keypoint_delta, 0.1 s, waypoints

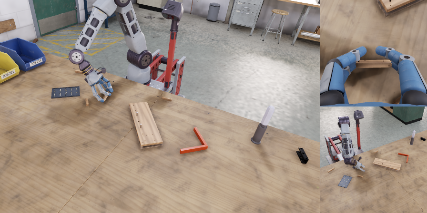R -225 731 1066, 60 79 -10, -16 0 -99, 18, tips 18 -22 145, 18 12 143, -18 47 146, -18 -47 146. Base. Camera 764, 5 59 80, 100 -9 0

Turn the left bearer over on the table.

R469525505552444491551445491t500500500i500500500m500486499r500514499 B500500500
